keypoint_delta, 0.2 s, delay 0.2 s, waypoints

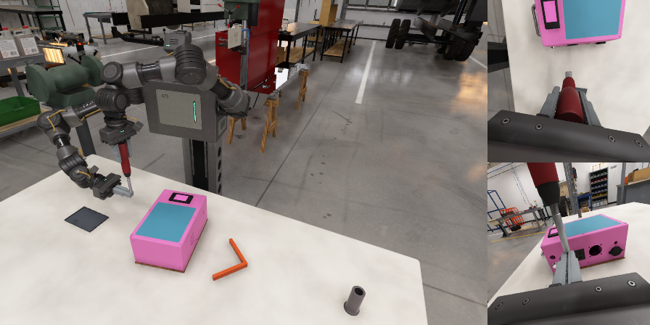R -422 688 848, 95 17 -25, -26 0 -97, 1. L -411 515 846, -1 100 0, -49 0 -87, 35. Base. Camera 838, 2 53 85, 100 -4 0

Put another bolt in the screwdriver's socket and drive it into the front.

R501498500499500497502500505 L500499500495501524509500478 B500500500
